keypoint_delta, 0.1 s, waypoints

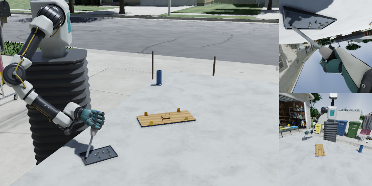R -185 532 1056, 32 -42 -85, 87 49 8, 0, tips 36 63 103, 20 36 70, 6 34 70, -9 31 64, -22 30 63. Base. Camera 692, 0 35 94, 100 1 0

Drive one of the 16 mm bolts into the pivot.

R493507506533499513530503516t499502499i500510486m500511492r498513491l499508484 B500499500
